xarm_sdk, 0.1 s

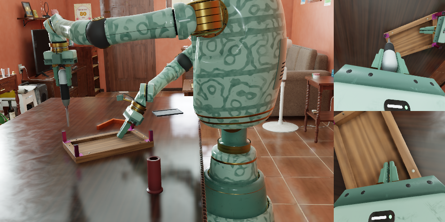R 462 63 26, 45 38 -81, 63 -77 -1, 4. L 617 198 265, 0 -2 -100, -95 -30 1, 32. Base. Camera -227 1250 483, 36 -90 -26, -93 -37 -3
right.set_servo_cartesian([462.5, 63.2, 25.5, -179.4, -35.8, 39.0])
right.set_gripper_position(32)
left.set_servo_cartesian([616.9, 197.6, 264.8, 179.5, -1.3, -72.7])
left.set_gripper_position(247)
base.move(0.0, 0.0, 0.0)

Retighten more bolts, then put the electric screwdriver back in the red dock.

right.set_servo_cartesian([462.4, 62.7, 22.7, -179.4, -35.6, 39.0])
right.set_gripper_position(55)
left.set_servo_cartesian([631.0, 182.8, 253.0, 179.9, -1.4, -72.7])
left.set_gripper_position(174)
base.move(0.0, -0.1, 0.0)
